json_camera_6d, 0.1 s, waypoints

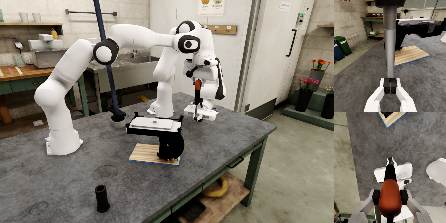R 171 -154 1100, -4 92 38, -75 -28 60, 34. L 173 43 1197, -48 48 -73, -87 -20 44, 2. Camera 649, 2 -91 -41
{"right": {"position": [0.171, -0.154, 1.100], "rotation": [-0.663, 0.261, -0.701, -0.747, -0.282, 0.602], "gripper": 0.034}, "left": {"position": [0.173, 0.043, 1.197], "rotation": [-0.063, -0.854, -0.517, -0.873, -0.204, 0.443], "gripper": 0.002}}

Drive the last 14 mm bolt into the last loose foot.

{"right": {"position": [0.171, -0.167, 1.094], "rotation": [-0.670, 0.259, -0.696, -0.741, -0.285, 0.608], "gripper": 0.000}, "left": {"position": [0.173, 0.042, 1.197], "rotation": [-0.077, -0.852, -0.519, -0.871, -0.196, 0.450], "gripper": 0.000}}
